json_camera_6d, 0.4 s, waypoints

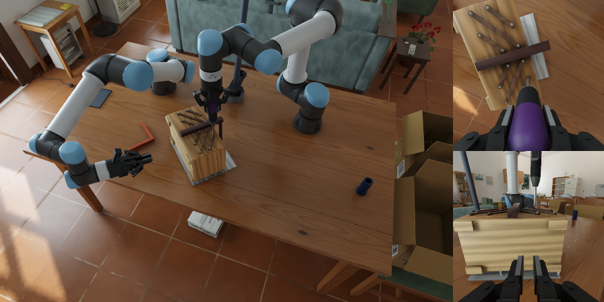R -331 32 1223, 90 -27 34, 42 73 -54, 12. L -53 -166 1128, -1 60 80, 98 -14 11, 35. Camera 1169, 0 -60 -80
{"right": {"position": [-0.331, 0.032, 1.223], "rotation": [0.099, -0.633, -0.768, 0.421, 0.726, -0.544], "gripper": 0.012}, "left": {"position": [-0.053, -0.166, 1.128], "rotation": [-0.178, -0.786, 0.592, 0.984, -0.138, 0.113], "gripper": 0.035}}

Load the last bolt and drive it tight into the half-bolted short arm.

{"right": {"position": [-0.331, 0.032, 1.223], "rotation": [0.095, -0.636, -0.766, 0.426, 0.722, -0.546], "gripper": 0.012}, "left": {"position": [-0.053, -0.164, 1.130], "rotation": [-0.179, -0.787, 0.591, 0.984, -0.140, 0.111], "gripper": 0.026}}
